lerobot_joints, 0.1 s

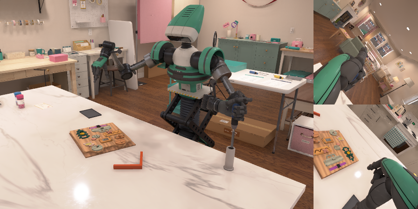R joints 52 44 -12 108 52 -99 14, 543 -287 275, 0 0 -100, 98 19 0, 71, tips 15 -12 123, 16 104 124, 6 44 74, -10 41 65, -21 39 60. L joints 27 49 -4 92 139 81 -14, 542 646 309, 76 65 6, 65 -76 -1, 0, tips 54 -100 78, 22 -41 75, 5 -40 76, -11 -33 70, -28 -43 74. Torso joints 225. Base. Camera 1556 1109 713, -70 -63 -34, -68 74 2
{"right_j1.pos": 52.2, "right_j2.pos": 44.5, "right_j3.pos": -12.0, "right_j4.pos": 108.2, "right_j5.pos": 52.3, "right_j6.pos": -99.2, "right_j7.pos": 14.0, "right_grip.pos": 74, "right_thumb_x.pos": 15.5, "right_thumb_y.pos": -12.1, "right_thumb_z.pos": 123.0, "right_index_x.pos": 15.5, "right_index_y.pos": 104.0, "right_index_z.pos": 124.3, "right_middle_x.pos": 6.5, "right_middle_y.pos": 43.5, "right_middle_z.pos": 74.4, "right_ring_x.pos": -9.6, "right_ring_y.pos": 40.7, "right_ring_z.pos": 65.5, "right_little_x.pos": -21.3, "right_little_y.pos": 39.4, "right_little_z.pos": 59.5, "left_j1.pos": 26.7, "left_j2.pos": 48.7, "left_j3.pos": -3.7, "left_j4.pos": 91.5, "left_j5.pos": 138.9, "left_j6.pos": 80.8, "left_j7.pos": -14.3, "left_grip.pos": 0, "left_thumb_x.pos": 53.8, "left_thumb_y.pos": -99.6, "left_thumb_z.pos": 77.8, "left_index_x.pos": 21.6, "left_index_y.pos": -41.0, "left_index_z.pos": 75.3, "left_middle_x.pos": 4.7, "left_middle_y.pos": -40.4, "left_middle_z.pos": 76.1, "left_ring_x.pos": -11.0, "left_ring_y.pos": -32.9, "left_ring_z.pos": 70.1, "left_little_x.pos": -28.4, "left_little_y.pos": -43.0, "left_little_z.pos": 73.9, "t1.pos": 225.4, "forward.pos": 0.0, "left.pos": 0.0, "turn_left.pos": 0.0}

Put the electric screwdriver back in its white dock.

{"right_j1.pos": 52.1, "right_j2.pos": 44.5, "right_j3.pos": -11.9, "right_j4.pos": 108.2, "right_j5.pos": 52.4, "right_j6.pos": -99.2, "right_j7.pos": 14.0, "right_grip.pos": 74, "right_thumb_x.pos": 15.5, "right_thumb_y.pos": -12.3, "right_thumb_z.pos": 123.4, "right_index_x.pos": 15.1, "right_index_y.pos": 105.6, "right_index_z.pos": 123.6, "right_middle_x.pos": 6.5, "right_middle_y.pos": 43.5, "right_middle_z.pos": 74.5, "right_ring_x.pos": -9.6, "right_ring_y.pos": 40.7, "right_ring_z.pos": 65.3, "right_little_x.pos": -21.1, "right_little_y.pos": 39.0, "right_little_z.pos": 59.2, "left_j1.pos": 26.7, "left_j2.pos": 48.7, "left_j3.pos": -3.6, "left_j4.pos": 91.7, "left_j5.pos": 139.2, "left_j6.pos": 81.0, "left_j7.pos": -14.7, "left_grip.pos": 0, "left_thumb_x.pos": 54.8, "left_thumb_y.pos": -99.6, "left_thumb_z.pos": 77.8, "left_index_x.pos": 21.6, "left_index_y.pos": -41.2, "left_index_z.pos": 70.5, "left_middle_x.pos": 4.7, "left_middle_y.pos": -41.5, "left_middle_z.pos": 72.0, "left_ring_x.pos": -11.0, "left_ring_y.pos": -33.4, "left_ring_z.pos": 65.7, "left_little_x.pos": -28.4, "left_little_y.pos": -43.2, "left_little_z.pos": 72.0, "t1.pos": 225.5, "forward.pos": 0.0, "left.pos": 0.0, "turn_left.pos": 0.0}
